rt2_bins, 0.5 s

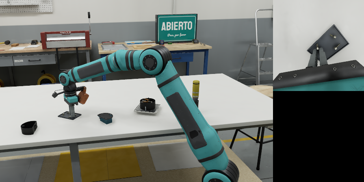R 587 672 18, 0 1 -100, 92 40 0, 8. Camera -814 509 607, 94 -15 -32, -16 -99 -2

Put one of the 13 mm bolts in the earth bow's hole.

0 129 129 150 128 128 128 239
